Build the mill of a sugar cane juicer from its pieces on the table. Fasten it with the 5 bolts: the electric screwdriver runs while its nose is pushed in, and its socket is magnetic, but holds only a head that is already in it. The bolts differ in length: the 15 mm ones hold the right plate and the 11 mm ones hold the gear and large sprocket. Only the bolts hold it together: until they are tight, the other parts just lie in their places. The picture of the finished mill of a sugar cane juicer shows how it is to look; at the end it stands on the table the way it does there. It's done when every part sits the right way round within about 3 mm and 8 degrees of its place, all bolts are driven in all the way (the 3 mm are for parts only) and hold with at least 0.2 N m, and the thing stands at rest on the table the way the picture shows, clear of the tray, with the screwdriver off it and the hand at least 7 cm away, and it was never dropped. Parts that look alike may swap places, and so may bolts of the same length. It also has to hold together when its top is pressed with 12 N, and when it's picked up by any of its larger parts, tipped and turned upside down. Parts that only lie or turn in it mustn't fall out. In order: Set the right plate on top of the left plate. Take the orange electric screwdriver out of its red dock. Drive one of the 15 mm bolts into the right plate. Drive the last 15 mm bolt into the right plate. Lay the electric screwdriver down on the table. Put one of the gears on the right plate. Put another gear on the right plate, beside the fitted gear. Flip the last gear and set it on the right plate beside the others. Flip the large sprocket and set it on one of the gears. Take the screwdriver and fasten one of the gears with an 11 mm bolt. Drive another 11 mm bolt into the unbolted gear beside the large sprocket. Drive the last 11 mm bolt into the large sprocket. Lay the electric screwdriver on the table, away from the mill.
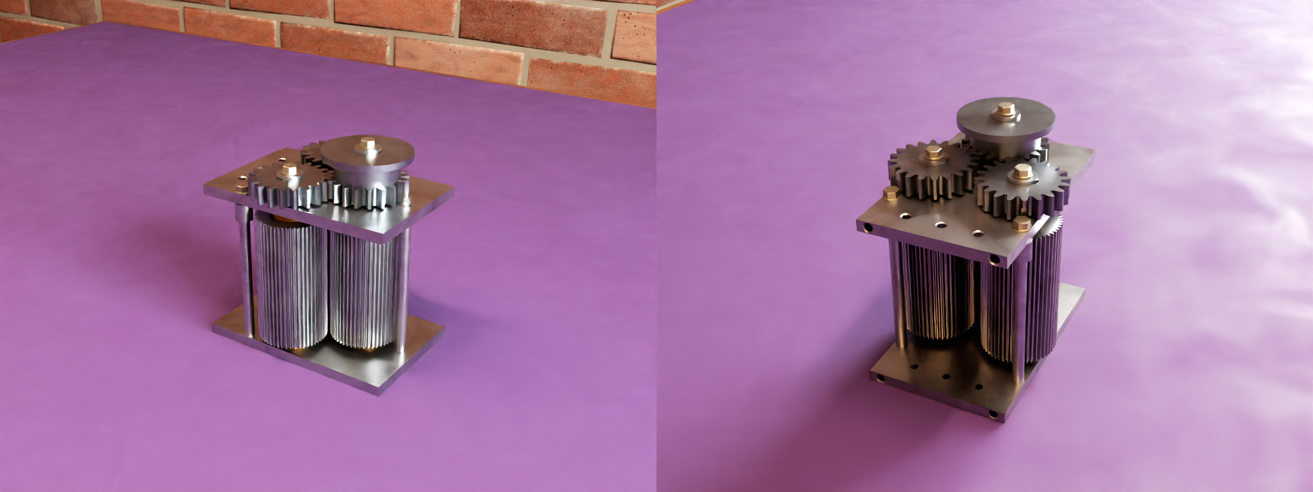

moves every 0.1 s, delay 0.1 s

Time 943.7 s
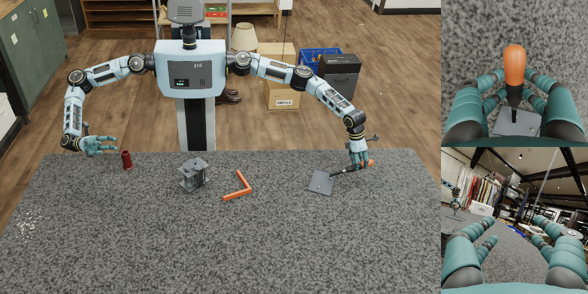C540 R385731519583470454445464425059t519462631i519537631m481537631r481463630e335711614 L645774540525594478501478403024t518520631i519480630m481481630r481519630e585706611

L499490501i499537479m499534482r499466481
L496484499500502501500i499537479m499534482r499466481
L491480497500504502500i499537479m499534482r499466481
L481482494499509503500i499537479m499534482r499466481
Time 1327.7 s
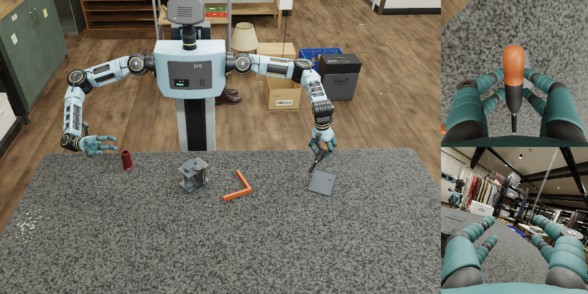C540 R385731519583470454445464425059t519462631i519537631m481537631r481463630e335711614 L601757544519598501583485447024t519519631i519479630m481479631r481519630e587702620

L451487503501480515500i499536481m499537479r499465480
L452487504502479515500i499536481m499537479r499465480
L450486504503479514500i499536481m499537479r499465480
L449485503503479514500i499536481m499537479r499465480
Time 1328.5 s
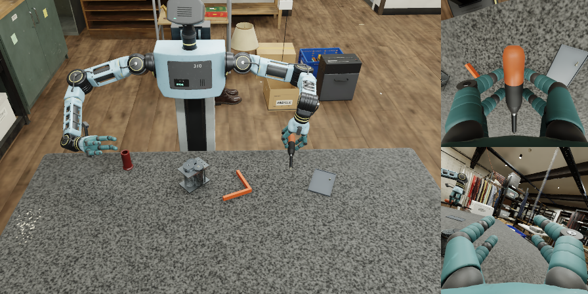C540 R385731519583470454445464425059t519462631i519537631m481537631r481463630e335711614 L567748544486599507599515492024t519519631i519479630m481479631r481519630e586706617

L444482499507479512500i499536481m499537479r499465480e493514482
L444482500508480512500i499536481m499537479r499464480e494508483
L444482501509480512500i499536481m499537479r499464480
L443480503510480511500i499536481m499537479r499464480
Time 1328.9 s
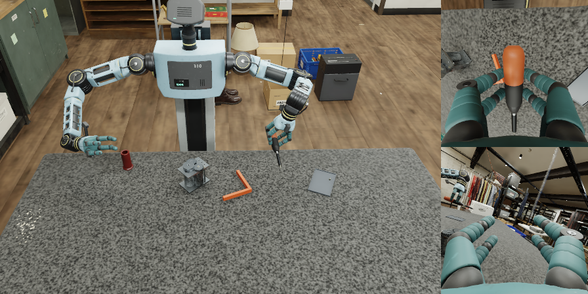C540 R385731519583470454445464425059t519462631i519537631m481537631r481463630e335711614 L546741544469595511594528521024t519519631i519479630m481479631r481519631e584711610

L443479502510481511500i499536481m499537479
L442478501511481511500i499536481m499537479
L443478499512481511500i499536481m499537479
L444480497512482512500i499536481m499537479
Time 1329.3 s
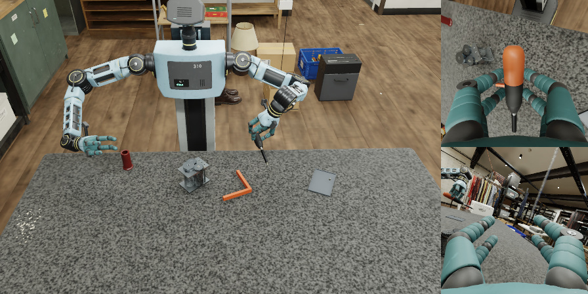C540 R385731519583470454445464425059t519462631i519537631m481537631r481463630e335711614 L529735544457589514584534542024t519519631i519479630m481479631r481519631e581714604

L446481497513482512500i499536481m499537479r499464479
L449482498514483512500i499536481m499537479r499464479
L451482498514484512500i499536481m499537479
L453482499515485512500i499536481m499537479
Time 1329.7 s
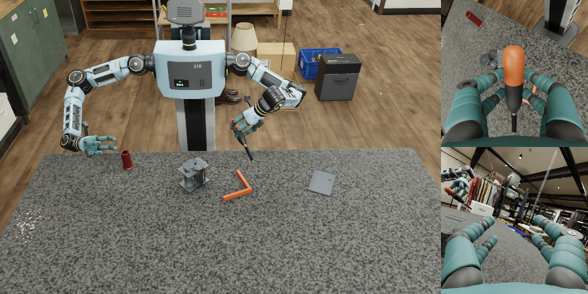C540 R385731519583470454445464425059t519462631i519537631m481537631r481463630e335711614 L511729543443581517569535563024t519519631i519479630m481479631r481519631e576718596

L454483498515486513500i499536481m499537479
L455483499516486514500i499536481m499537479
L457484498516487514500i499536481m499537479
L459485499517488514500i499536481m499537479
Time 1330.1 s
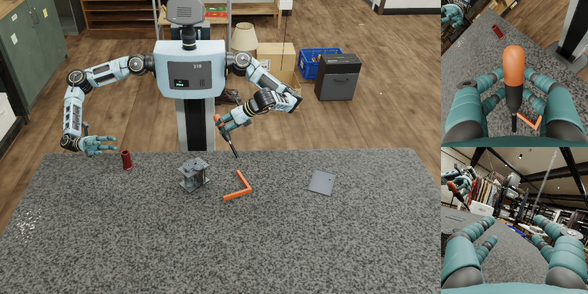C540 R385731519583470454445464425059t519462631i519537631m481537631r481463630e335711614 L495724542430568520552531579024t519519631i519479630m481479631r481519631e570722590

L462486498517490515500i499536481m499537479r499464479
L465487498517491516500i499536481m499537479r499464479
L468488498517492516500i499536481m499537479
L470489498517493517500i499536481m499537479
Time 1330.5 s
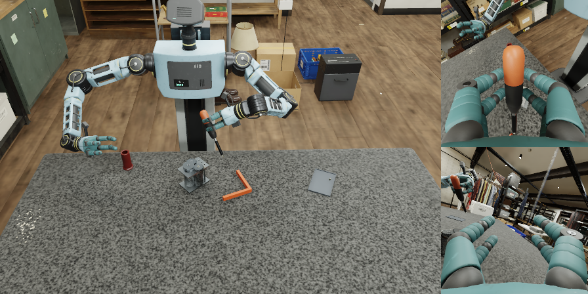C540 R385731519583470454445464425059t519462631i519537631m481537631r481463630e335711614 L480718541416549523537520591024t519519631i519479630m481479631r481519631e564727586

L473491498517494517500i499536481m499537479
L476493497517494518500i499536481m499537479
L478496497517495518500i499536481m499537479
L478500498516496518500i499536481m499537479
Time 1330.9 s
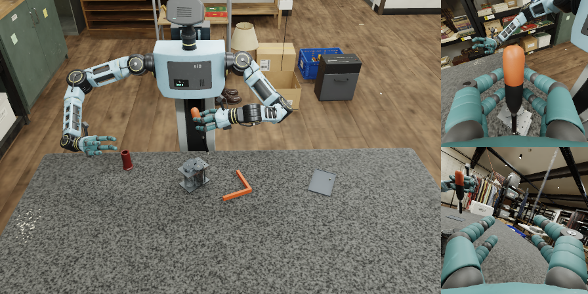C540 R385731519583470454445464425059t519462631i519537631m481537631r481463630e335711614 L472716540408529525528510595024t519519631i519479630m481479631r481519631e560732586

L480505499515498517500i499536481m499537479
L483512500514498516500i499536481m499537479r499464479
L488519501510499512500i499536481m499537479r499464479
L493524502506499507500i499536481m499537479
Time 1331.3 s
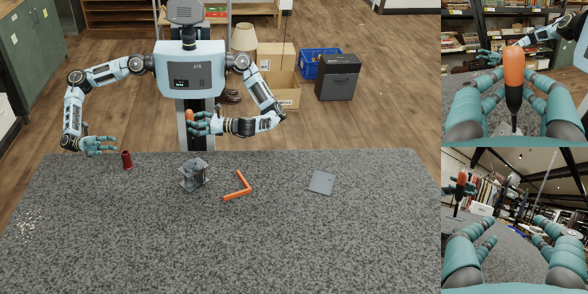C540 R385731519583470454445464425059t519462631i519537631m481537631r481463630e335711614 L465718540403506525525498597024t519519631i519479630m481479631r481519631e555739588

L497525502i499536481m499537479r499464479
L499521502501500501500i499536481m499537479r499464479
L500516501i499536481m499537479r499464479
L500511501i499536481m499537479r499464479
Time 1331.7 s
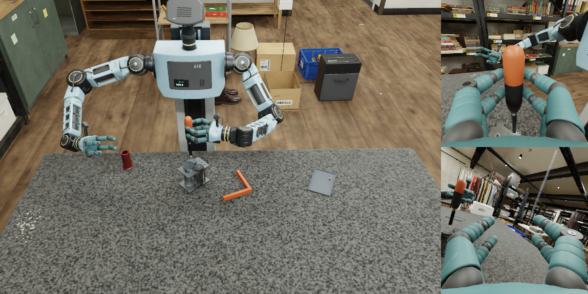C540 R385731519583470454445464425059t519462631i519537631m481537631r481463630e335711614 L463725540403501525525495597024t519519631i519479630m481479631r481519631e552744592

L501507500i499536481m499537479r499464479
L501503501i499536481m499537479r499464479
Li499536481m499537479r499464479
Li499536481m499537479r499464479
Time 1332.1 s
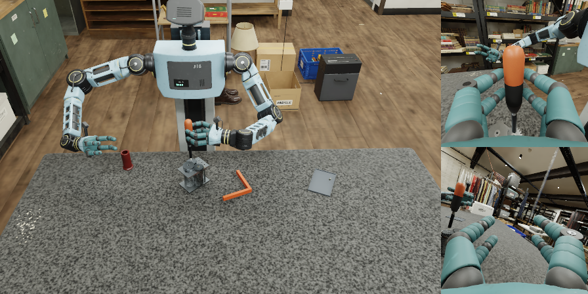C540 R385731519583470454445464425059t519462631i519537631m481537631r481463630e335711614 L463728540403501525525495597024t519519631i519479630m481479631r481519631e552745593

Li499536481m499537479r499464479
Li499536481m499537479r499464479
Li499536481m499537479r499464479
Li499536481m499537479r499464479
Li499536481m499537479r499464479
Li499536481m499537479r499464479
Li499536481m499537479r499464479
Li499536481m499537479r499464479
Li499536481m499537479r499464479
Li499536481m499537479r499464479
Li499536481m499537479r499464479
Li499536481m499537479r499464479
Li499536481m499537479r499464479
Li499536481m499537479r499464479
Li499536481m499537479r499464479
Li499536481m499537479r499464479
Li499536481m499537479r499464479
Li499536481m499537479r499464479
Li499536481m499537479r499464479
Li499536481m499537479r499464479
Li499536481m499537479r499464479
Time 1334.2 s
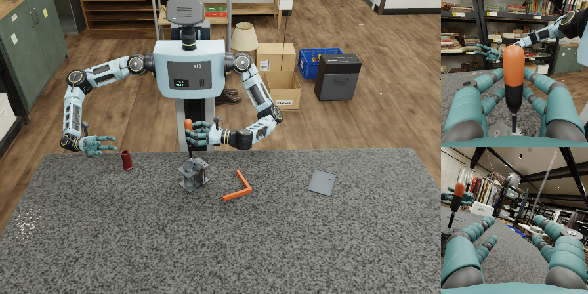C540 R385731519583470454445464425059t519462631i519537631m481537631r481463630e335711614 L463728540403501525525495597024t519519631i519479630m481479631r481519631e552745592

Li499536481m499537479r499464479
Li499536481m499537479r499464479
Li499536481m499537479r499464479
Li499536481m499537479r499464479
Li499536481m499537479r499464479
Li499536481m499537479r499464479
Li499536481m499537479r499464479
Li499536481m499537479r499464479
Li499536481m499537479r499464479
Li499536481m499537479r499464479
Li499536481m499537479r499464479
Li499536481m499537479r499464479
Li499536481m499537479r499464479
Li499536481m499537479r499464479
Li499536481m499537479r499464479
Li499536481m499537479r499464479
Li499536481m499537479r499464479
Li499536481m499537479r499464479
Li499536481m499537479r499464479
Li499536481m499537479r499464479
Li499536481m499537479r499464479
Li499536481m499537479r499464479
Li499536481m499537479r499464479
Li499536481m499537479r499464479
Li499536481m499537479r499464479
Li499536481m499537479r499464479
Li499536481m499537479r499464479
Li499536481m499537479r499464479
Li499536481m499537479r499464479
Li499536481m499537479r499464479
Li499536481m499537479r499464479
Li499536481m499537479r499464479
Li499536481m499537479r499464479
Li499536481m499537479r499464479
Li499536481m499537479r499464479
Li499536481m499537479r499464479
Li499536481m499537479r499464479
Li499536481m499537479r499464479
Li499536481m499537479r499464479
Li499536481m499537479r499464479
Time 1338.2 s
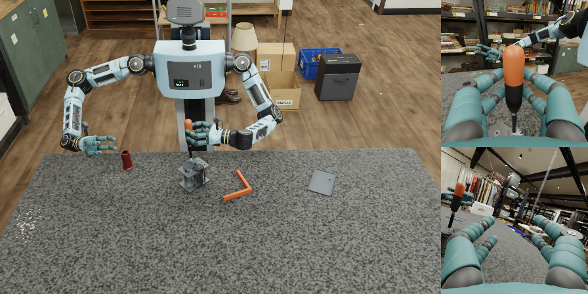C540 R385731519583470454445464425059t519462631i519537631m481537631r481463630e335711614 L463728540403501525525495597024t519519631i519479630m481479631r481519631e552745592

Li499536481m499537479r499464479
Li499536481m499537479r499464479
Li499536481m499537479r499464479
Li499536481m499537479r499464479
Li499536481m499537479r499464479
Li499536481m499537479r499464479
Li499536481m499537479r499464479
Li499536481m499537479r499464479
Li499536481m499537479r499464479
Li499536481m499537479r499464479
Li499536481m499537479r499464479
Li499536481m499537479r499464479
Li499536481m499537479r499464479
Li499536481m499537479r499464479
Li499536481m499537479r499464479
Li499536481m499537479r499464479
Li499536481m499537479r499464479
Li499536481m499537479r499464479
Li499536481m499537479r499464479
Li499536481m499537479r499464479
Li499536481m499537479r499464479
Li499536481m499537479r499464479
Li499536481m499537479r499464479
Li499536481m499537479r499464479
Li499536481m499537479r499464479
Li499536481m499537479r499464479
Li499536481m499537479r499464479
Li499536481m499537479r499464479
Li499536481m499537479r499464479
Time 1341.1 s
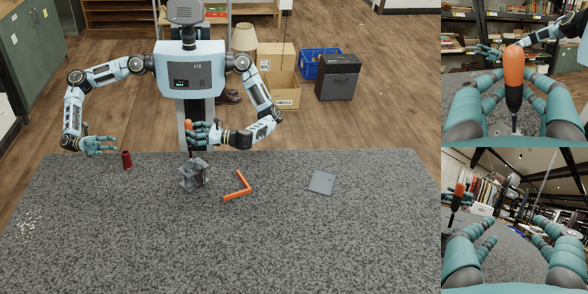C540 R385731519583470454445464425059t519462631i519537631m481537631r481463630e335711614 L463728540403501525525495597024t519519631i519479630m481479631r481519631e552745592

Li499536481m499537479r499464479
Li499536481m499537479r499464479
Li499536481m499537479r499464479
Li499536481m499537479r499464479
Li499536481m499537479r499464479
Li499536481m499537479r499464479
Li499536481m499537479r499464479
Li499536481m499537479r499464479
L501500501i499536481m499537479r499464479
L501501500i499536481m499537479r499464479
L501502500i499536481m499537479r499464479
L502502500i499536481m499537479r499464479
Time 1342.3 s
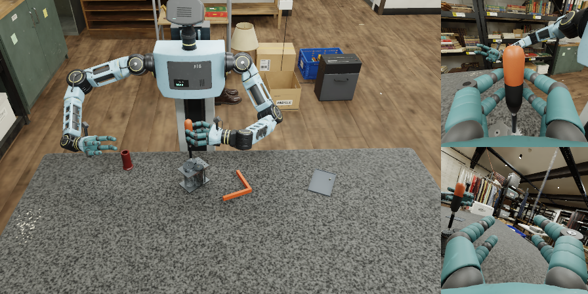C540 R385731519583470454445464425059t519462631i519537631m481537631r481463630e335711614 L463729539403501525525495597024t519519631i519479630m481479631r481519631e551745592

Li499536481m499537479r499464479
L502501501i499536481m499537479r499464479
L502500501i499536481m499537479r499464479
Li499536481m499537479r499464479
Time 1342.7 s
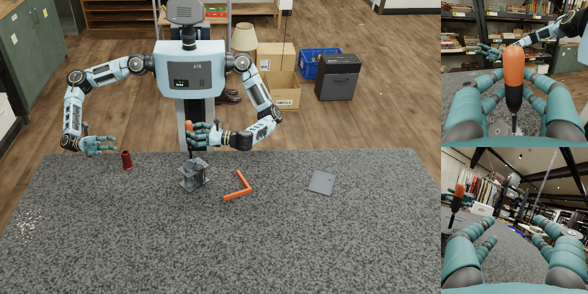C540 R385731519583470454445464425059t519462631i519537631m481537631r481463630e335711614 L463729539403501525525495597024t519519631i519479630m481479631r481519631e551746593

Li499536481m499537479r499464479
Li499536481m499537479r499464479
Li499536481m499537479r499464479
Li499536481m499537479r499464479
Li499536481m499537479r499464479
Li499536481m499537479r499464479
Li499536481m499537479r499464479
Li499536481m499537479r499464479
Li499536481m499537479r499464479
Li499536481m499537479r499464479
Li499536481m499537479r499464479
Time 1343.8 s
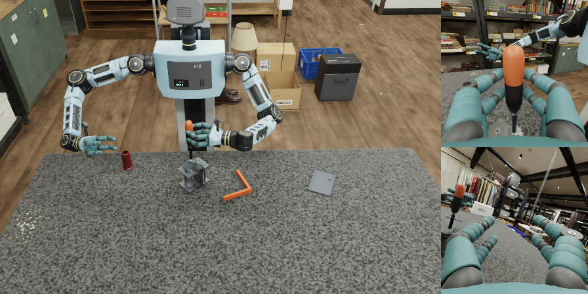C540 R385731519583470454445464425059t519462631i519537631m481537631r481463630e335711614 L464729539403501525525495597024t519519631i519479630m481479631r481519631e551746593

Li499536481m499537479r499464479
Li499536481m499537479r499464479
Li499536481m499537479r499464479
Li499536481m499537479r499464479
Li499536481m499537479r499464479
Li499536481m499537479r499464479
Li499536481m499537479r499464479
Li499536481m499537479r499464479
Li499536481m499537479r499464479
Li499536481m499537479r499464479
Li499536481m499537479r499464479
Li499536481m499537479r499464479
Li499536481m499537479r499464479
Li499536481m499537479r499464479
Li499536481m499537479r499464479
Li499536481m499537479r499464479
Li499536481m499537479r499464479
Li499536481m499537479r499464479
Li499536481m499537479r499464479
Li499536481m499537479r499464479
Li499536481m499537479r499464479
Li499536481m499537479r499464479
Li499536481m499537479r499464479
Li499536481m499537479r499464479
Li499536481m499537479r499464479
Li499536481m499537479r499464479
Li499536481m499537479r499464479
Li499536481m499537479
Li499536481m499537479
Li499536481m499537479
Li499536481m499537479
Li499536481m499537479
Li499536481m499537479
Li499536481m499537479
Li499536481m499537479
Li499536481m499537479
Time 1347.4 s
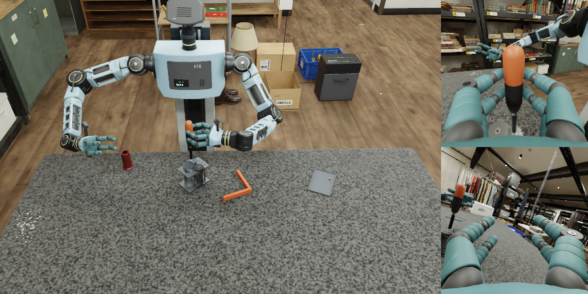C540 R385731519583470454445464425059t519462631i519537631m481537631r481463630e335711614 L464729539403501525525495597024t519519631i519479630m481479631r481519631e551746593

Li499536481m499537479
Li499536481m499537479
Li499536481m499537479
Li499536481m499537479
Li499536481m499537479
Li499536481m499537479
Li499536481m499537479
Li499536481m499537479
Li499536481m499537479
Li499536481m499537479
Li499536481m499537479
Li499536481m499537479
Li499536481m499537479
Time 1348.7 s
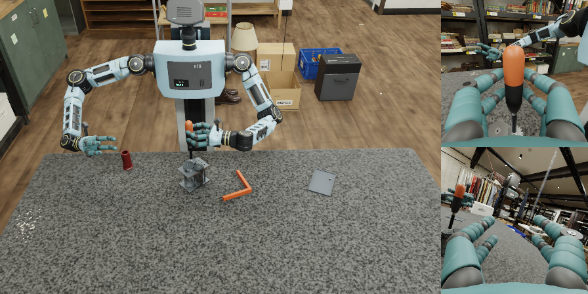C540 R385731519583470454445464425059t519462631i519537631m481537631r481463630e335711614 L464729539403501525525495597024t519519631i519479630m481479631r481519631e551746593

Li499536481m499537479
Li499536481m499537479
Li499536481m499537479
Li499536481m499537479
Li499536481m499537479
Li499536481m499537479
Li499536481m499537479
Li499536481m499537479
Li499536481m499537479
Li499536481m499537479
Li499536481m499537479
Li499536481m499537479
Li499536481m499537479
Li499536481m499537479
Li499536481m499537479
Li499536481m499537479
Li499536481m499537479
Li499536481m499537479
Li499536481m499537479
Li499536481m499537479
Li499536481m499537479
Li499536481m499537479
Li499536481m499537479
Li499536481m499537479
Li499536481m499537479
Li499536481m499537479
Li499536481m499537479
Li499536481m499537479
L500500501i499536481m499537479
L500501501i499536481m499537479
L500502501i499536481m499537479
L501502501i499536481m499537479
L501502501i499536481m499537479
L501502501i499536481m499537479
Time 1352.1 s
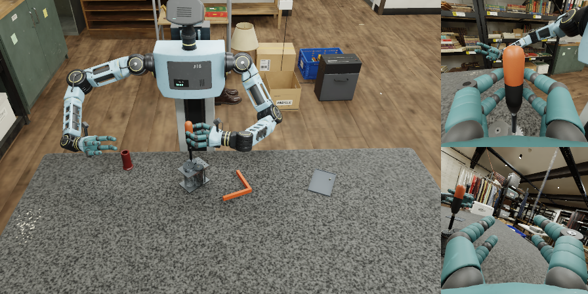C540 R385731519583470454445464425059t519462631i519537631m481537631r481463630e335711614 L463730539403501525525495597024t519519631i519479630m481479631r481519631e551746593

Li499536481m499537479
Li499536481m499537479
Li499536481m499537479
Li499536481m499537479r499464478
Li499536481m499537479r499464478
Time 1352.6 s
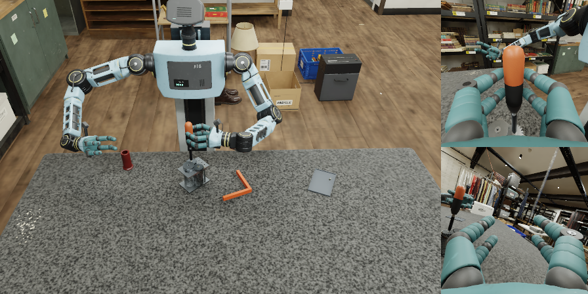C540 R385731519583470454445464425059t519462631i519537631m481537631r481463630e335711614 L463731539403501525525495597024t519519631i519479630m481479631r481519630e551746593

Li499536481m499537479
Li499536481m499537479
Li499536481m499537479
Lr499464479
Lr499464479
Li499536481m499537479
Li499536481m499537479
Li499536481m499537479
Li499536481m499537479
Li499536481m499537479
Li499536481m499537479
Li499536481m499537479
Li499536481m499537479
Li499536481m499537479
Li499536481m499537479
Li499536481m499537479
Li499536481m499537479
Li499536481m499537479
Li499536481m499537479
Li499536481m499537479
Li499536481m499537479
Li499536481m499537479
Li499536481m499537479
Li499536481m499537479
Li499536481m499537479
Li499536481m499537479
Li499536481m499537479
Li499536481m499537479
Li499536481m499537479
Li499536481m499537479
Li499536481m499537479r499464478
Li499536481m499537479r499464478
Li499536481m499537479
Li499536481m499537479
Li499536481m499537479
Li499536481m499537479
Li499536481m499537479
Li499536481m499537479
Li499536481m499537479
Li499536481m499537479
Li499536481m499537479
Li499536481m499537479
Li499536481m499537479
Li499536481m499537479
Li499536481m499537479
Li499536481m499537479
Li499536481m499537479
Li499536481m499537479
Li499536481m499537479
Li499536481m499537479
Li499536481m499537479
Li499536481m499537479
Li499536481m499537479
Li499536481m499537479
Li499536481m499537479
Li499536481m499537479
Li499536481m499537479
Li499536481m499537479
Li499536481m499537479
Li499536481m499537479
Li499536481m499537479
L501499502i499536481m499537479
L501500502i499536481m499537479
L501501502i499536481m499537479
L502502502i499536481m499537479
L502502501i499536481m499537479
L502502501i499536481m499537479
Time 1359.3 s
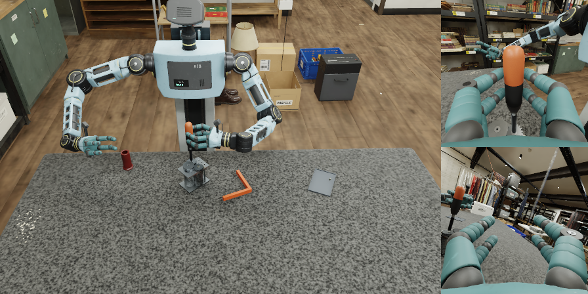C540 R385731519583470454445464425059t519462631i519537631m481537631r481463630e335711614 L464732539403501525525495597024t519519631i519479630m481479631r481519630e551746593

L501501501r499464479
L501501502i499536481m499537479
L501502502i499536481m499537479
Li499536481m499537479
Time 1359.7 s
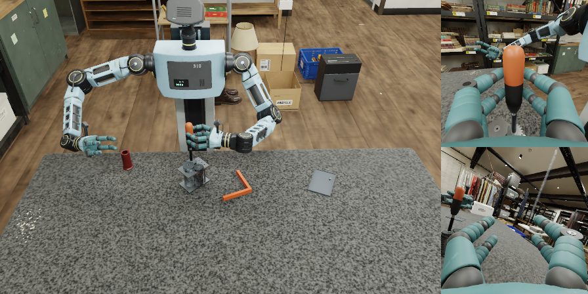C540 R385731519583470454445464425059t519462631i519537631m481537631r481463630e335711614 L464732539403501525525495597024t519519631i519479630m481479631r481519630e551746593

L501503501r499464479
L501503501r499464479
L501503501r499464479
L501503501i499536481m499537479
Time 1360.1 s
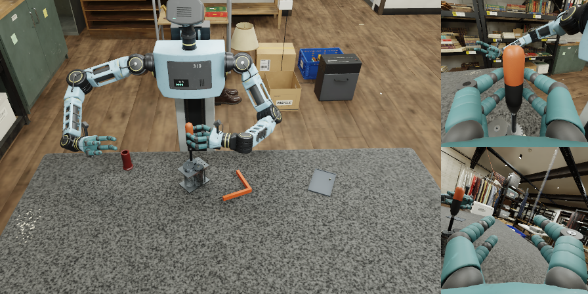C540 R385731519583470454445464425059t519462631i519537631m481537631r481463630e335711614 L464732539403501525525496597024t519519631i519479630m481479631r481519630e551746594

L501504500i499536481m499537479
L500504500i499536481m499537479
L500504501i499536481m499537479
Li499536481m499537479
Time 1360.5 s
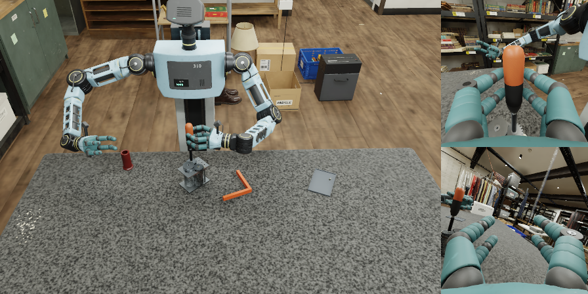C540 R385731519583470454445464425059t519462631i519537631m481537631r481463630e335711614 L464733539403501525525496597024t519519631i519479630m481479631r481519630e551747594

L501504501i499536481m499537479
L501504500i499536481m499537479
L501504500i499536481m499537479
L501505500i499536481m499537479
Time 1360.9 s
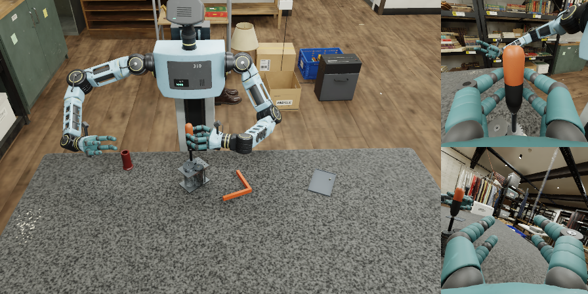C540 R385731519583470454445464425059t519462631i519537631m481537631r481463630e335711614 L463733539403501525525496597024t519519631i519479630m481479631r481519630e551747594

Li499536481m499537479
L501505500i499536481m499537479
L501505500i499536481m499537479
Li499536481m499537479
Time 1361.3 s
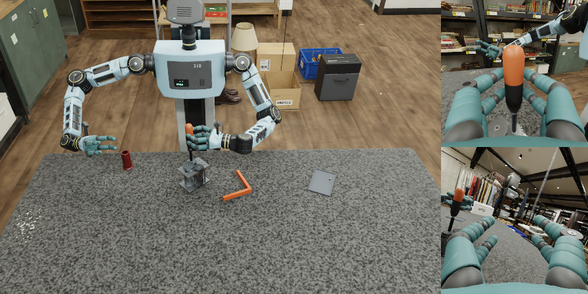C540 R385731519583470454445464425059t519462631i519537631m481537631r481463630e335711614 L464733539403501525525496597024t519519631i519479630m481479631r481519630e551747594

L501505500i499536481m499537479
Li499536481m499537479
Li499536481
Li499536481
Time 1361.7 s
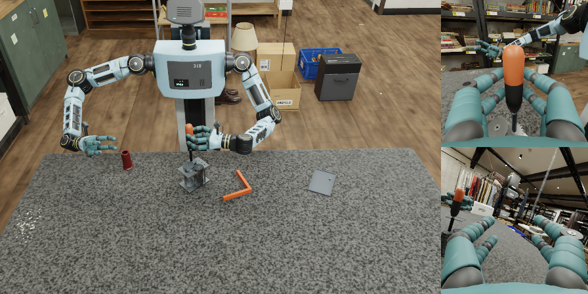C540 R385731519583470454445464425059t519462631i519537631m481537631r481463630e335711614 L464734539403501525525496597024t519519631i519479630m481479631r481519630e550747593

Li499536481
Li499536481
Li499536481
Li499536481
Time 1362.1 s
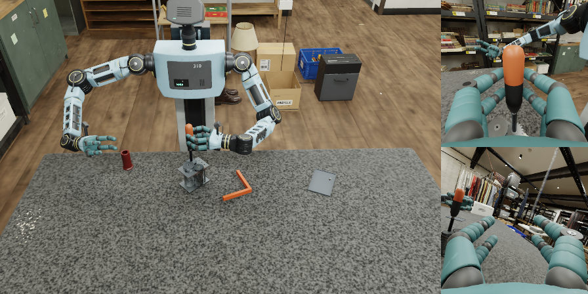C540 R385731519583470454445464425059t519462631i519537631m481537631r481463630e335711614 L464734539403501525525496597024t519519631i519478630m481479631r481519630e550747593

hold
hold
hold
hold
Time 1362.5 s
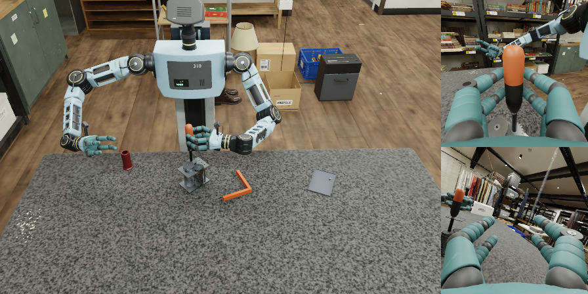C540 R385731519583470454445464425059t519462631i519537631m481537631r481463630e335711614 L464734539403501525525495597024t519519631i519479630m481479631r481519630e550747593

hold
hold
hold
hold
